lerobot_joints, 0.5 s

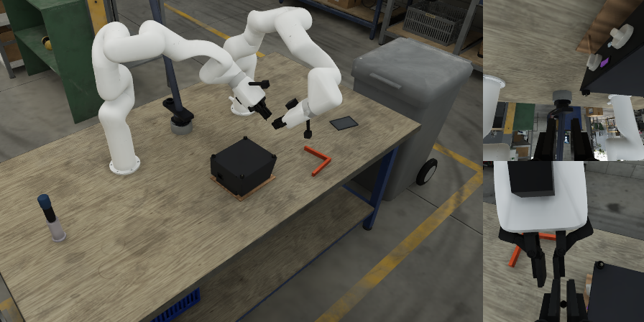R joints 38 3 21 124 -74 32 100, 407 131 247, 73 25 -64, 31 -95 -1, 6. L joints 9 26 0 91 23 105 26, 455 168 206, -68 -27 -68, 35 -94 2, 14. Camera 1377 -847 1172, -57 50 -65, 66 75 1
{"right_j1.pos": 38.2, "right_j2.pos": 2.9, "right_j3.pos": 21.3, "right_j4.pos": 124.3, "right_j5.pos": -73.9, "right_j6.pos": 32.4, "right_j7.pos": 100.0, "right_grip.pos": 7, "left_j1.pos": 9.0, "left_j2.pos": 25.6, "left_j3.pos": -0.2, "left_j4.pos": 91.4, "left_j5.pos": 22.8, "left_j6.pos": 104.9, "left_j7.pos": 26.2, "left_grip.pos": 16}

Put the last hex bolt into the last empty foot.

{"right_j1.pos": 38.9, "right_j2.pos": -5.1, "right_j3.pos": 22.6, "right_j4.pos": 135.2, "right_j5.pos": -64.3, "right_j6.pos": 43.5, "right_j7.pos": 110.5, "right_grip.pos": 0, "left_j1.pos": 9.2, "left_j2.pos": -3.0, "left_j3.pos": -4.1, "left_j4.pos": 117.9, "left_j5.pos": 9.9, "left_j6.pos": 79.9, "left_j7.pos": 27.6, "left_grip.pos": 16}
